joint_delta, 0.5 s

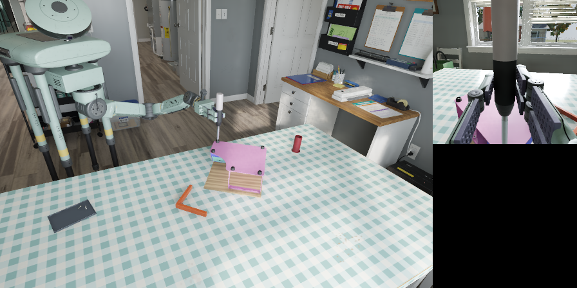R joints -89 66 66 104 73 31 32, 815 248 263, 92 -38 3, -38 -92 0, 30. Torso joints 577. Base. Camera 1407 -671 777, -46 72 -52, 83 56 3

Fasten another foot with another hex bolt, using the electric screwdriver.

R498498500503500500501470 B500500500
